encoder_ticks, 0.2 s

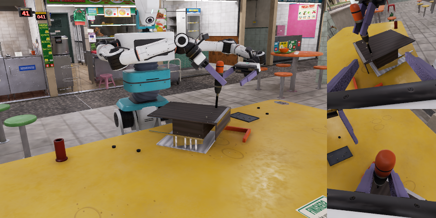R joints 84 6 -71 72 -101 61 1, 592 151 269, 32 62 -72, 88 -47 -1, 34. L joints 74 76 -83 83 -22 69 -92, 486 286 238, 20 -91 -36, -98 -21 0, 128. Torso joints 339. Base. Camera 1543 -577 500, -87 40 -29, 42 91 -4
3008,2122,1237,2863,894,2746,2062,34,2886,2917,1106,2997,1798,2835,1002,128,339,0,0,2048

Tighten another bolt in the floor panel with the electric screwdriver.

3005,2120,1234,2860,894,2748,2060,0,2886,2916,1107,2996,1798,2835,1003,128,339,0,0,2048
